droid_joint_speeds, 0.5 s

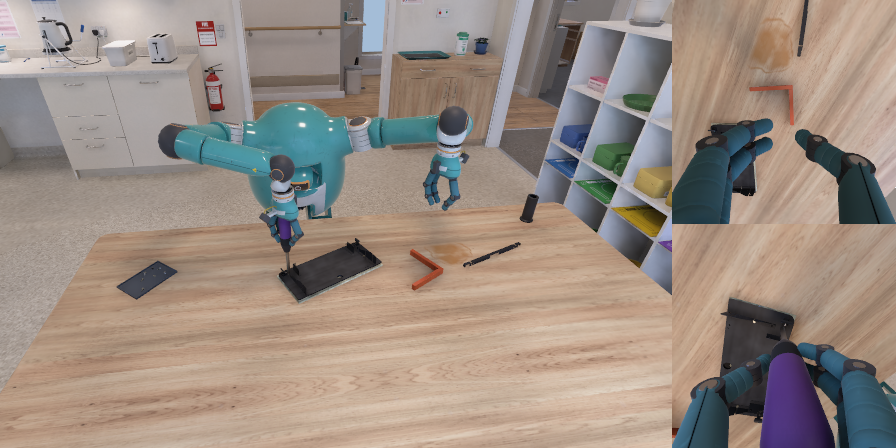R joints 133 52 -93 99 113 -81 -153, 482 -56 908, -6 0 -100, -71 -70 4, 24, tips 0 -20 144, 12 22 146, -12 20 146. L joints 112 86 -57 87 -79 111 54, 521 379 1023, 0 0 -100, 91 41 0, 24, tips 0 21 145, 12 -20 147, -12 -20 147. Torso joints 369. Base. Camera 1442 -44 1586, -83 12 -55, 14 99 0

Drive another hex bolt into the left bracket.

[-0.05, -0.01, -0.01, 0.00, -0.05, 0.04, 0.01, 0.93, 0.000, 0.002, -0.002, 0.000, 0.002, 0.002, 0.000, 0.000, 0.000, 0.00, -0.01, 0.00, -0.02, -0.01, 0.00, -0.01, 0.81, 0.000, 0.000, 0.000, 0.000, 0.000, 0.000, 0.000, 0.000, 0.000, -0.001, 0.000, 0.000, 0.000]
